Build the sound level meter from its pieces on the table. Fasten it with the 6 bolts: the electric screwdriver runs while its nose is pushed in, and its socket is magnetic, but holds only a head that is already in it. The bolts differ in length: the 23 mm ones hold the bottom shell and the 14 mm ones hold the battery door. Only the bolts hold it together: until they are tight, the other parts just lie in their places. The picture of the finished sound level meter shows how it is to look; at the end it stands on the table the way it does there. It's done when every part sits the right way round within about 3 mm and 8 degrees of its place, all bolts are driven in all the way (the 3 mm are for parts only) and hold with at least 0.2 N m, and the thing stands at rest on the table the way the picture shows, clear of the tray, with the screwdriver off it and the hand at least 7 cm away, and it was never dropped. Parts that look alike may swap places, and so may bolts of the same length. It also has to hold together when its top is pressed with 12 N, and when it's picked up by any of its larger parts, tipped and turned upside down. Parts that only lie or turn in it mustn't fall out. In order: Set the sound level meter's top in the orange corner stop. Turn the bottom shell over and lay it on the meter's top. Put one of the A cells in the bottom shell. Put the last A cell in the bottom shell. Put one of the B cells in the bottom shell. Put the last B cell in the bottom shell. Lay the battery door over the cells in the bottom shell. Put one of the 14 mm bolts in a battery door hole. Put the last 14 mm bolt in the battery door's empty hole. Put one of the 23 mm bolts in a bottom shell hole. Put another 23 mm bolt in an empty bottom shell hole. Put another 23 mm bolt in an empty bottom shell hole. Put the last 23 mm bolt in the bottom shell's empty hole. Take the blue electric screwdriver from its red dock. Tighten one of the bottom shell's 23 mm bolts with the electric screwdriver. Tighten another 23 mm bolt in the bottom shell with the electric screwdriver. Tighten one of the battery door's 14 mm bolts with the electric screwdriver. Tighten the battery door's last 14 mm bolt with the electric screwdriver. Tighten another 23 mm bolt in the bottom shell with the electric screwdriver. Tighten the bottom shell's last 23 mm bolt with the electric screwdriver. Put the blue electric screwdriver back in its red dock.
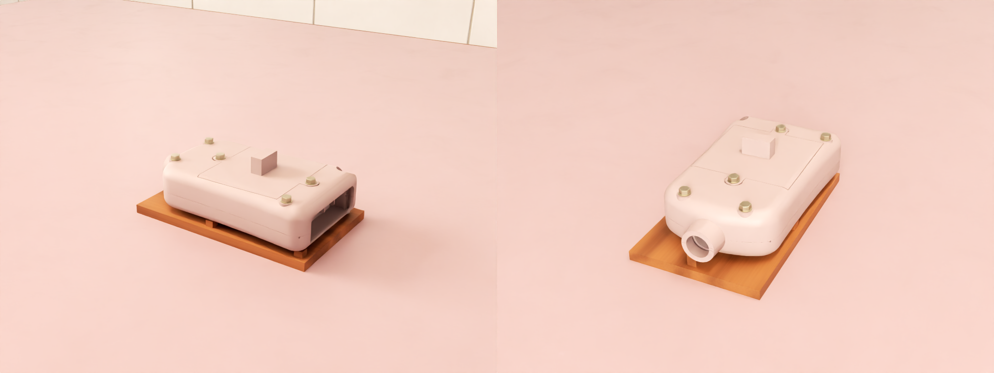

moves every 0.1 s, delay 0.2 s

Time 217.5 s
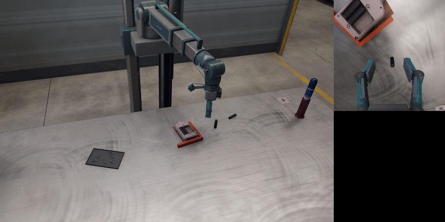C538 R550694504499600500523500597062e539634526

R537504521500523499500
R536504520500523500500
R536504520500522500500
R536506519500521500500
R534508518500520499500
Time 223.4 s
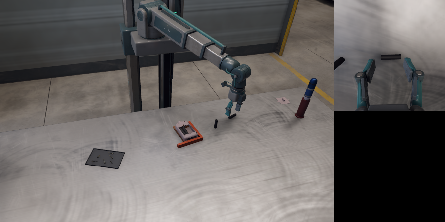C538 R584712522499600500580500559062e567650541

hold
R500503500
hold
hold
hold
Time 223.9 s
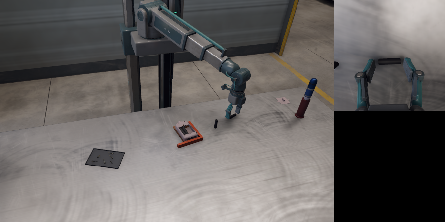C538 R584715523499600500581500559062e567652541

hold
hold
hold
R501499500
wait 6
R500500500500500500491
hold
hold
hold
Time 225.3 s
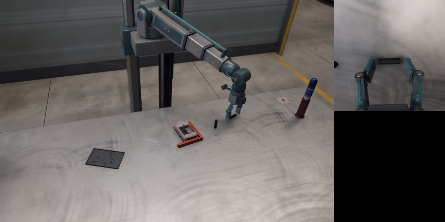C538 R584715523499600500581500559062e568652541

R500500500500500500460
R500500500500500500460
R499500500500500500460
R500500500500500500490
R500500500500500500490
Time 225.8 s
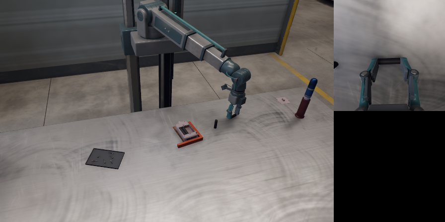C538 R584715523499600500581500559048e568652541

R500500500500500500490
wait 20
R500495500
R500485500
R496474498500497500500
R488466493500492501500
